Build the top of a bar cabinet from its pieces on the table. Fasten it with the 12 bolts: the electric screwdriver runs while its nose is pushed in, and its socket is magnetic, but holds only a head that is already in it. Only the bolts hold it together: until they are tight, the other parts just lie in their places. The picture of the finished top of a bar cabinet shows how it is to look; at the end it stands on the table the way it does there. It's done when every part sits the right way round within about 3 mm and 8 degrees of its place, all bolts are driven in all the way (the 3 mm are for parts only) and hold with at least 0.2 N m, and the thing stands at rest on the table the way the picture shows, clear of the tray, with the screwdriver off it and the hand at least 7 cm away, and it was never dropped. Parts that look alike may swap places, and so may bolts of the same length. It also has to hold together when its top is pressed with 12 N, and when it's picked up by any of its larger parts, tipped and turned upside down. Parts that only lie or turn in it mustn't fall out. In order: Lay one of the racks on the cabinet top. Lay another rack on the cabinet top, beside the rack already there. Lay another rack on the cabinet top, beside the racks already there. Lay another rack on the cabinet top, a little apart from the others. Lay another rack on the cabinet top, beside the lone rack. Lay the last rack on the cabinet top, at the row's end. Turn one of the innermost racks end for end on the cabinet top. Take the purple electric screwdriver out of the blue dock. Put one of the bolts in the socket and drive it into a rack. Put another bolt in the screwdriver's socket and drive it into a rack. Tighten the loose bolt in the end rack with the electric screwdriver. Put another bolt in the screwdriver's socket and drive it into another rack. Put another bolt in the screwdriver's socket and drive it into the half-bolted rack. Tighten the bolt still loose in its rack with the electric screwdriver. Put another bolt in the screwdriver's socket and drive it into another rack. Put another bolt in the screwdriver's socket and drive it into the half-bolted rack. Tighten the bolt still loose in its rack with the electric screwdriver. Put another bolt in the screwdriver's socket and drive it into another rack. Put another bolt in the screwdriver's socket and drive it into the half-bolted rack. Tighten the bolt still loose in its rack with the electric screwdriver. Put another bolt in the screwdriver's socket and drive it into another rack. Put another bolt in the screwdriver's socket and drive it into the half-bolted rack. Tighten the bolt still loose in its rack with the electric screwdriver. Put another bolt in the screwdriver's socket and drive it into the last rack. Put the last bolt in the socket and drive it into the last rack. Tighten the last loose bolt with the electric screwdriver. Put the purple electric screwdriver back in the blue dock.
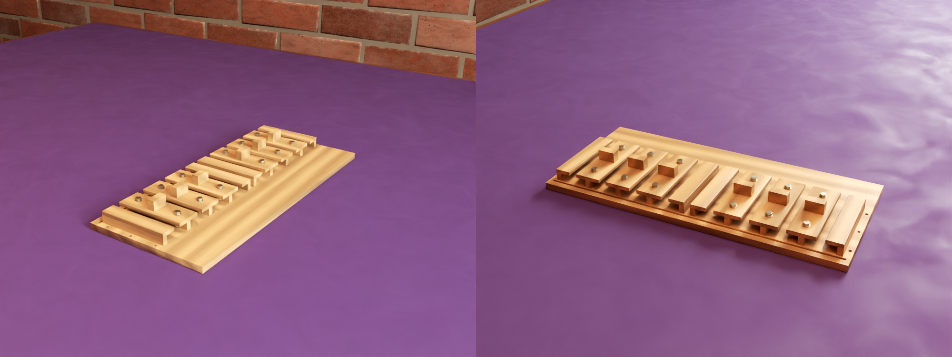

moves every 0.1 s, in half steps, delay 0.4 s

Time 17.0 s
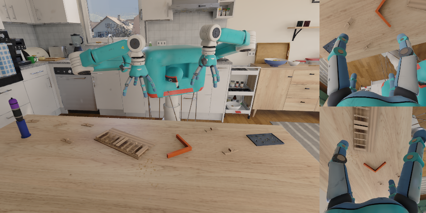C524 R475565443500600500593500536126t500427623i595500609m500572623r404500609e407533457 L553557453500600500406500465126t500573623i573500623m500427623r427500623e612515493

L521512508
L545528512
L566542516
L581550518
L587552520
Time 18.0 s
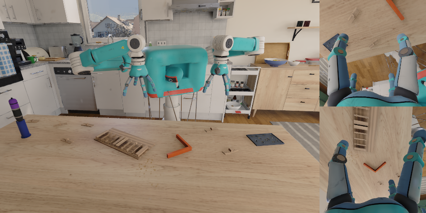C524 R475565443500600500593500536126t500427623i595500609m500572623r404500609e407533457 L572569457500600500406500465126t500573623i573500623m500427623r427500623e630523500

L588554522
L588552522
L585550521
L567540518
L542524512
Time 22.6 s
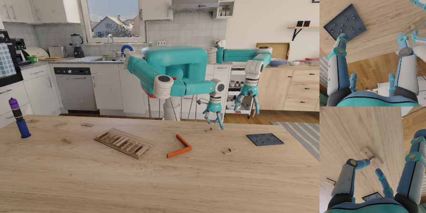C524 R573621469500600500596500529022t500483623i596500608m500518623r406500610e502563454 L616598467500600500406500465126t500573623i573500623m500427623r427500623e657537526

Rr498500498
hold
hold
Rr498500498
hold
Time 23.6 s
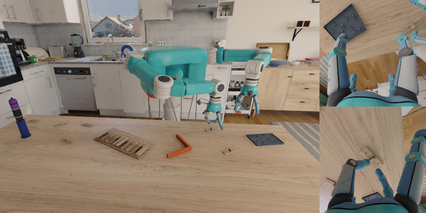C524 R573622469500600500596500529022t500483623i596500608m500518623r408500612e502563454 L616598467500600500407500465126t500573623i573500623m500427623r427500623e657537526

hold
hold
hold
R498500501
R500508500499502498500
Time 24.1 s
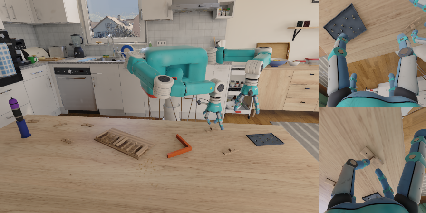C524 R573622469500600500596500529022t500483623i596500608m500518623r408500612e502563454 L616598467500600500407500465126t500573623i573500623m500427623r427500623e657537526

R500518500
R500526500
R500528500
R500524500
R500516500
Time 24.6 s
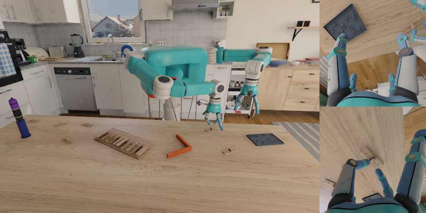C524 R573623469500600500596500528022t500483623i596500608m500518623r408500612e502563454 L616598467500600500407500465126t500573623i573500623m500427623r427500623e657537526

R501510502
hold
R499500503
hold
hold
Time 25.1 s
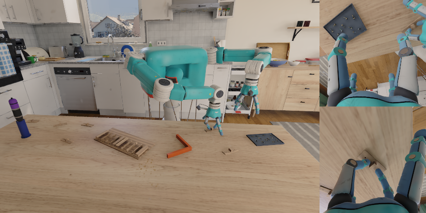C524 R573630468500600500596500528022t500483623i596500609m500518623r408500612e502567455 L616598467500600500407500465126t500573623i573500623m500427623r427500623e657537526

hold
hold
hold
hold
hold
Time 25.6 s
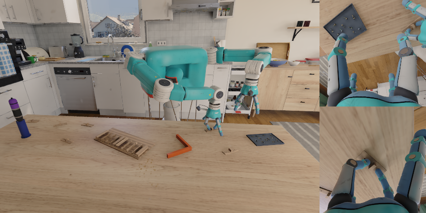C524 R573631469500600500596500528022t500483623i596500609m500518623r408500612e502568456 L616598467500600500407500465126t500573623i573500623m500427623r427500623e657537526

Rt500503500m500497500
Rt500505500m500495500
hold
Rt500505500m500495500
Rt500505500m500495500
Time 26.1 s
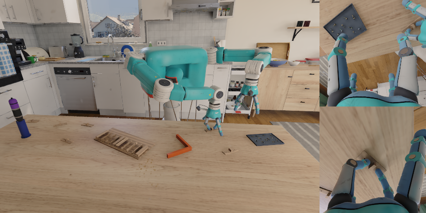C524 R573631469500600500596500528022t500483623i596500608m500518623r408500612e502568456 L616598467500600500407500465126t500573623i573500623m500427623r427500623e657537526

Rt500505500m500495500
Rt500505500m500495500
Rt500505500m500494500
Rt500503498i499500501m500495497r496500497
Rt500503497i497500502m500494496r498500499
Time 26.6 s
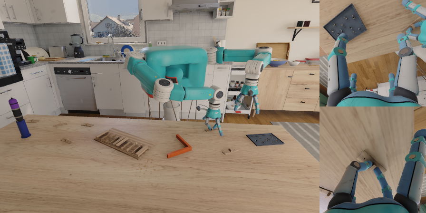C524 R573631469500600500596500528010t500489623i596500609m500512623r408500612e502568456 L616598467500600500407500465126t500573623i573500623m500427623r427500623e657537526

Ri496500503r500500499
Ri496500503m500495497r502500502
Ri495500504
hold
Ri496500503
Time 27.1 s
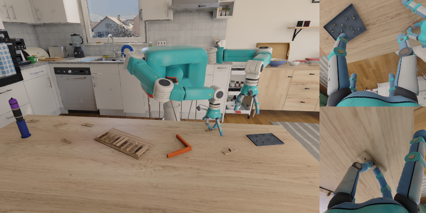C524 R573631469500600500596500528004t500491623i594500610m500509623r406500611e502568456 L616598467500600500407500465126t500573623i573500623m500427623r427500623e657537526

Ri496500503r501500500
hold
R500494500r501500501
R500488500r504500503
R498482501r504500503e498486497
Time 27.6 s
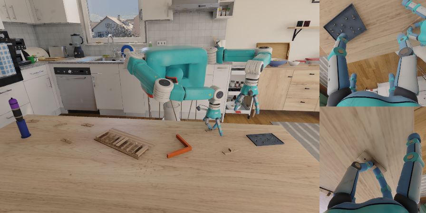C524 R573631469500600500596500528004t500491623i589500614m500509623r409500613e502568456 L616598467500600500407500465126t500573623i573500623m500427623r427500623e657537526

R498470501r502500501
R496460500r501500500
R482458497500496500500r501500500
R465460489500494500500
R444466480500490500500
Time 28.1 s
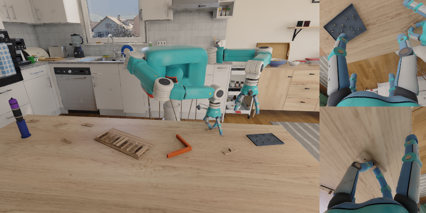C524 R573629468500600500596500528004t500491623i586500616m500509623r413500616e502567455 L616597467500600500407500464126t500573623i573500623m500427623r427500623e657537526

R426470475500486500500
R411476470500484500500
R403480468500482500500
R402480466501482502500
R403480468501482502500
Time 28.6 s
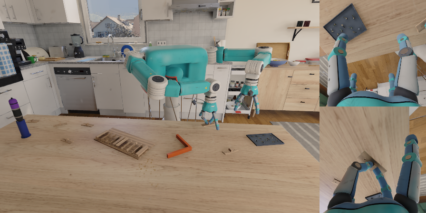C524 R564619465501600500594499534004t500491623i586500616m500509623r414500616e495562449 L616598467500600500407500465126t500573623i573500623m500427623r427500623e657537526

R402482466501482502500e401476480
R402486466500482500500
R402486466500482500500
R403488468501482502500
R400492467499482503500
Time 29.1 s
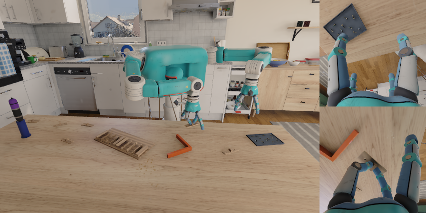C524 R538614456501600500587499549004t500491623i586500616m500509623r414500616e470559440 L616598467500600500407500465126t500573623i573500623m500427623r427500623e657537526

R400496467498482501500
R400498467500482500500
R403500468500482500500
R402504466500482500500
R402506466501484502500
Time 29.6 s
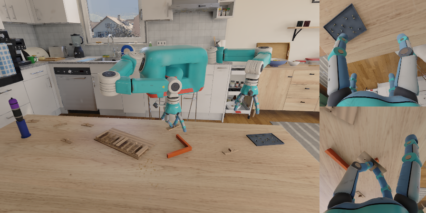C524 R512612446500600500578500563004t500491623i586500616m500509623r414500616e442553440 L616598467500600500407500465126t500573623i573500623m500427623r427500623e657537526

R402506466501482502500
R401506464500482500500
R404506465498482501500
R410510468498484501500
R435518478500488500500e470482528
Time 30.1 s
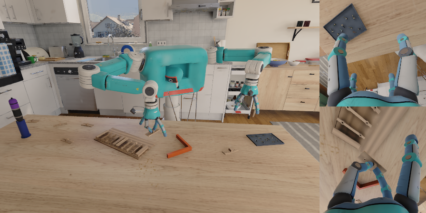C524 R485614437500600501567499575004t500491623i586500616m500509623r414500616e417547449 L616598467500600500407500465126t500573623i573500623m500427623r427500623e657537526

R459524487500492500500
R481522493
R495518499
R499508503
hold
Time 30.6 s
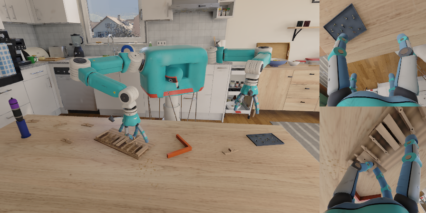C524 R463619429500600500556499583004t500491623i586500616m500509623r414500616e403541460 L616597467500600500407500465126t500573623i573500623m500427623r427500623e657537526

hold
hold
hold
hold
hold
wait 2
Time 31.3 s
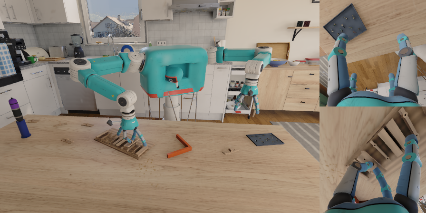C524 R462622428500600500555500584004t500491623i586500616m500509623r414500616e403542461 L616598467500600500407500465126t500573623i573500623m500427623r427500623e657537526

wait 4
R500498500
R500502500
R499506503
R499510503500498500500
R500512500
R500510500
R501508502
R501504502
R498502501
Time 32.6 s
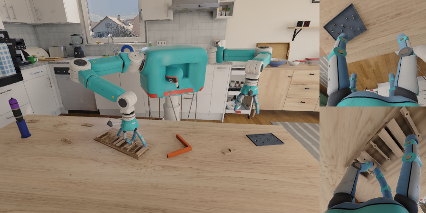C524 R462624428500600500554500584004t500491623i586500616m500509623r414500616e403543461 L616598467500600500407500465126t500573623i573500623m500427623r427500623e657537526

R498500501
hold
hold
hold
hold
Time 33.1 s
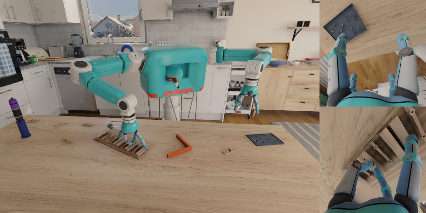C524 R462627428500600500554500584004t500491623i586500616m500509623r414500616e403544460 L616598467500600500407500465126t500573623i573500623m500427623r427500623e657537526

hold
hold
hold
hold
hold
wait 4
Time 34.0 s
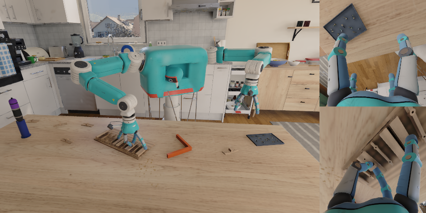C524 R462627428500600500554500584004t500491623i586500616m500509623r414500616e403545460 L616598467500600500407500465126t500573623i573500623m500427623r427500623e657537526

hold
hold
hold
hold
hold
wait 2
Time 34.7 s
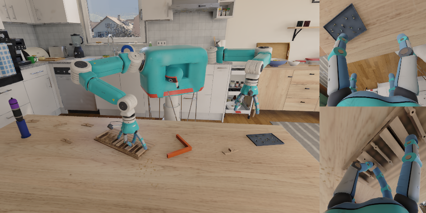C524 R462627428500600500554500584004t500491623i586500616m500509623r414500616e403545460 L616598467500600500407500465126t500573623i573500623m500427623r427500623e657537526

hold
hold
hold
hold
hold
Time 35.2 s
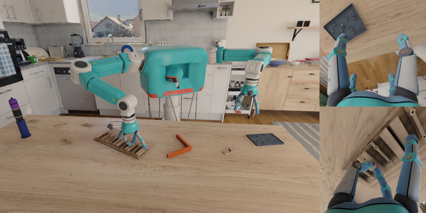C524 R462627428500600500554500584004t500491623i586500616m500509623r414500616e403545460 L616598467500600500407500465126t500573623i573500623m500427623r427500623e657537526

hold
hold
hold
hold
hold
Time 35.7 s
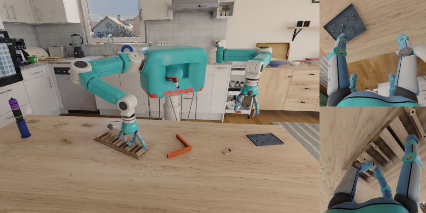C524 R462627428500600500554500584004t500491623i586500616m500509623r414500616e403545460 L616598467500600500407500465126t500573623i573500623m500427623r427500623e657537526

hold
hold
hold
hold
hold
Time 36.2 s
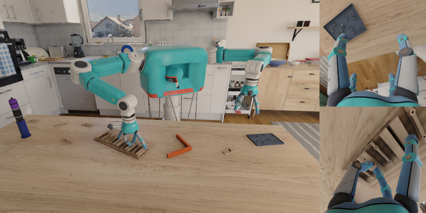C524 R462627428500600500554500584004t500491623i586500616m500509623r414500616e403545460 L616598467500600500407500465126t500573623i573500623m500427623r427500623e657537526

hold
hold
hold
hold
hold
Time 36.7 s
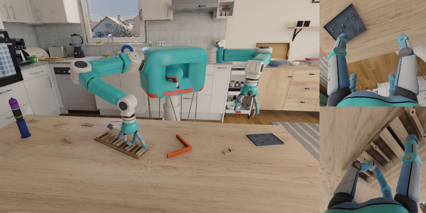C524 R462627428500600500554500584004t500491623i586500616m500509623r414500616e403545460 L616598467500600500407500465126t500573623i573500623m500427623r427500623e657537526

Rt500502499m500498499
Rt500501500m500499500
Rt500498500m500502500
Rt500497500m500503500
Rt500496500m500504500
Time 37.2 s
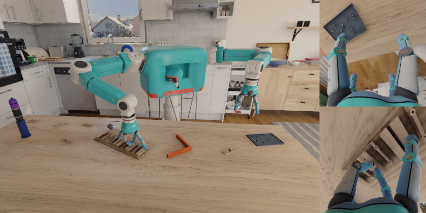C524 R462627428500600500554500584004t500491623i586500616m500509623r414500616e403545460 L616598467500600500407500465126t500573623i573500623m500427623r427500623e657537526

Rt500496500i501500500m500504500r499500500
Ri505500496r495500497
Rt500498500i507500495m500502500r493500495
Ri507500494r493500494
Rt500499500i506500495r494500495
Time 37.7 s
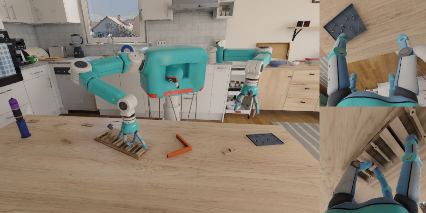C524 R462627428500600500554500584011t500488623i586500616m500512623r414500616e403545460 L616598467500600500407500465126t500573623i573500623m500427623r427500623e657537526

Ri503500497
Ri503500497
Rr498500499
hold
hold
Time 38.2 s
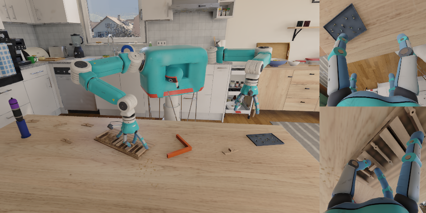C524 R462627428500600500554500584016t500485623i593500612m500515623r406500610e403545460 L616598467500600500407500465126t500573623i573500623m500427623r427500623e657537526

hold
hold
hold
hold
hold
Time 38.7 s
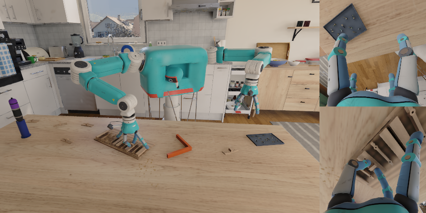C524 R462627428500600500554500584017t500485623i593500612m500515623r403500608e403545460 L616598467500600500407500465126t500573623i573500623m500427623r427500623e657537526

hold
hold
hold
hold
hold
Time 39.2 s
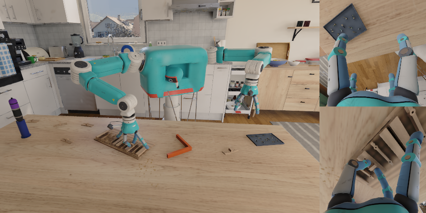C524 R462627428500600500554500584017t500485623i593500612m500515623r404500608e403545460 L616598467500600500407500465126t500573623i573500623m500427623r427500623e657537526

hold
hold
hold
hold
hold
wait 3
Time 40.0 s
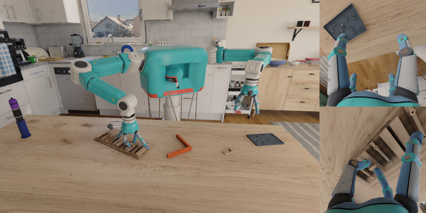C524 R462627428500600500554500584017t500485623i593500612m500515623r404500608e403545460 L616598467500600500407500465126t500573623i573500623m500427623r427500623e657537526

hold
hold
hold
hold
hold
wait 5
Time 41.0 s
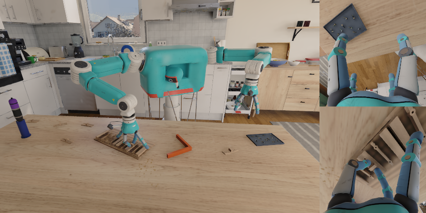C524 R462627428500600500554500584017t500485623i593500612m500515623r404500608e403545460 L616598467500600500407500465126t500573623i573500623m500427623r427500623e657537526

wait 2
R501492502
R501486502
R498476501
R498470501
R501464502
R503460501
R508452493
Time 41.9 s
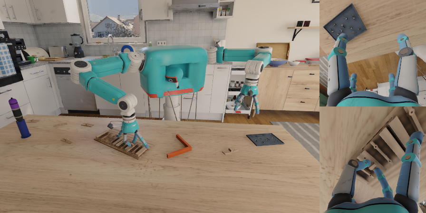C524 R462626428500600500554500584017t500485623i593500612m500515623r404500608e403544460 L616598467500600500407500465126t500573623i573500623m500427623r427500623e657537526

R516446488
R527440479
R531440474
R523454479
R514470489
